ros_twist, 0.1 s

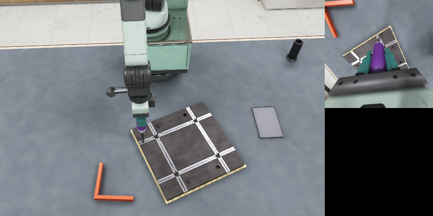R 401 -70 182, 0 0 -100, -100 -4 0, 34. Camera 1001 -31 1071, -58 3 -81, 5 100 0

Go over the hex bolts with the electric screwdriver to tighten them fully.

twist: {linear: {x: -0.003, y: 0.003, z: 0.021}, angular: {x: 0.00, y: 0.00, z: 0.00}}
gripper: {position: 0.025}
